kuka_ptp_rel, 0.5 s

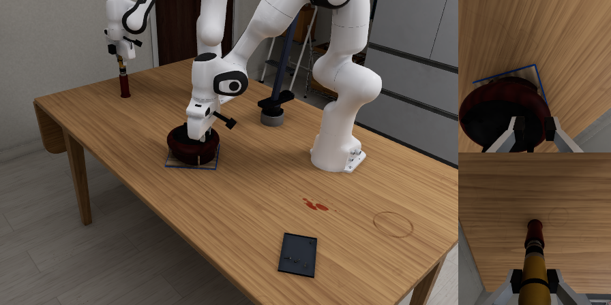R joints -34 -9 -7 156 -3 33 -39, 363 -621 175, 0 -1 -100, -1 100 -1, 30. L joints 6 8 27 144 -6 29 -23, 448 97 135, 0 -1 -100, 88 48 -1, 24. Camera 1236 1090 859, -57 -63 -53, -75 66 3

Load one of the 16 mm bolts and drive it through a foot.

R: GRIP(0.2)
L: PTP_REL {A1 -8.65, A2 -8.01, A3 -3.58, A4 7.02, A5 8.13, A6 0.75, A7 -40.30}
L: GRIP(8.9)
